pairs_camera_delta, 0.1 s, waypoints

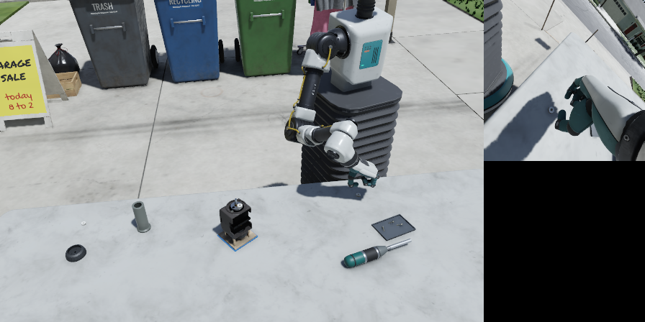R 422 90 1459, 6 81 58, 99 -11 5, 15, tips 17 26 107, 18 68 108, 6 44 74, -10 40 66, -21 39 59. Base. Camera 1750, -6 -81 -58

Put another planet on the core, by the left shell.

position x=+3 y=+8 z=+6 rotation rx=+0.0 ry=+0.0 rz=+0.3 grip=-1 thumb thumb_x=+0 thumb_y=+0 thumb_z=+0 middle middle_x=+0 middle_y=-1 middle_z=+0 ring ring_x=+0 ring_y=+0 ring_z=+0 little little_x=+0 little_y=+0 little_z=+0 | base forward=+0 left=+1 turn_left=+0.0
